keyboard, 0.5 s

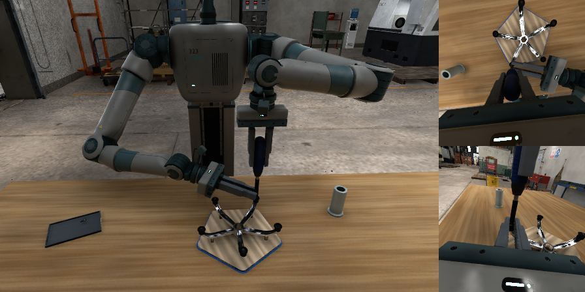R 98 508 651, 93 22 -28, -29 -1 -96, 13. L 108 389 648, 0 100 -1, -100 0 -2, 31. Camera 586, -1 46 89, 100 1 0

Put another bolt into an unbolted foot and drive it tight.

R> x1 L> f10 s1 x16
